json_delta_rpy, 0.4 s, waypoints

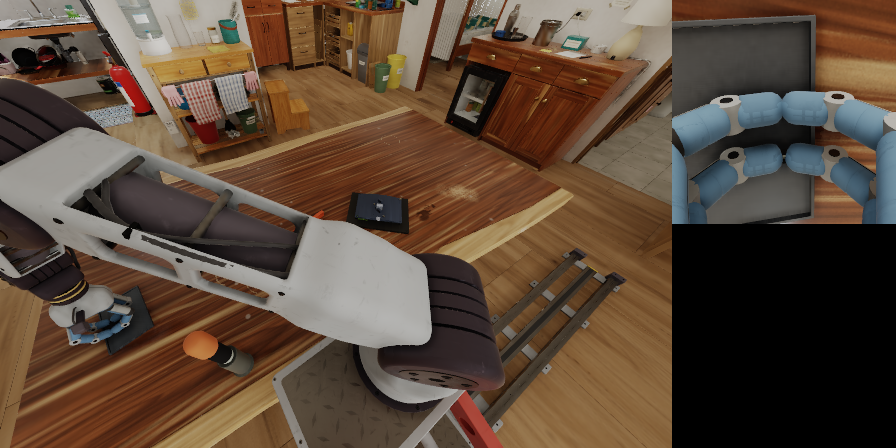R 729 522 766, -13 14 -98, -14 98 16, 0, tips 18 -7 130, 18 6 130, -18 8 131, -18 -9 131. Base. Head -34 50. Camera 279 147 1367, 53 -36 -77, -56 -83 0

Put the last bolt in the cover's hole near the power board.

{"arm": {"position": {"x": -0.8, "y": -7.7, "z": 50.8}, "rotation": {"roll": -0.7, "pitch": 0.2, "yaw": 0.2}, "thumb": {"thumb_x": 0.0, "thumb_y": 0.6, "thumb_z": -0.3}, "index": {"index_x": 0.0, "index_y": -2.0, "index_z": -0.5}, "middle": {"middle_x": 0.0, "middle_y": -4.1, "middle_z": -2.4}, "ring": {"ring_x": 0.0, "ring_y": 4.1, "ring_z": -2.5}}}
